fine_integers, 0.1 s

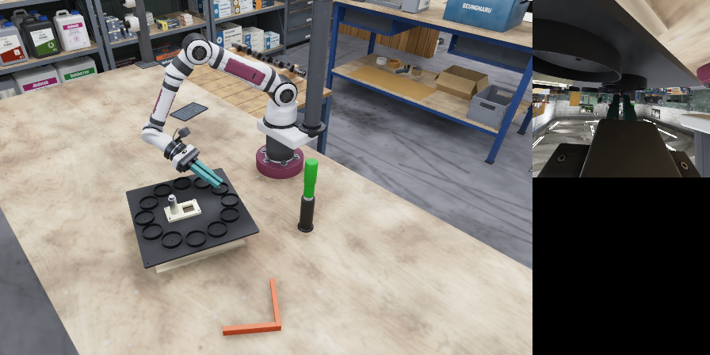R 308 50 113, -31 85 -43, -94 -34 2, 6. Camera 798 796 810, -54 -58 -61, -74 67 1
30809,4992,11283,-18319,13013,11648,605

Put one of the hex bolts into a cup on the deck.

30882,5040,11057,-18249,12989,11590,390
